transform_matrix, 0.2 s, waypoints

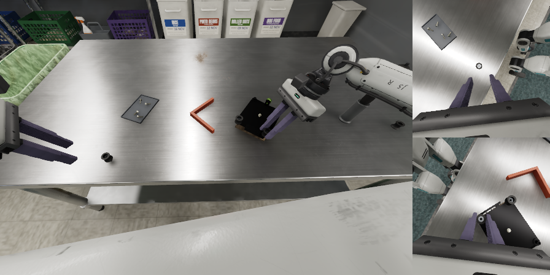R 416 -273 52, -5 39 -92, 99 12 0, 27. L 402 326 117, 11 -23 -97, -90 -44 0, 50. Camera 140 -12 482, 55 -9 -83, -17 -99 0
right matrix: -0.107 0.993 -0.049 0.416 0.915 0.118 0.386 -0.273 0.390 -0.004 -0.921 0.052; gripper: 0.027
left matrix: 0.428 -0.897 0.111 0.402 -0.868 -0.442 -0.226 0.326 0.251 0.001 -0.968 0.117; gripper: 0.050

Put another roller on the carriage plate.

right matrix: -0.107 0.993 -0.050 0.415 0.915 0.118 0.387 -0.273 0.390 -0.004 -0.921 0.051; gripper: 0.042
left matrix: 0.428 -0.897 0.110 0.402 -0.868 -0.442 -0.226 0.326 0.251 0.001 -0.968 0.117
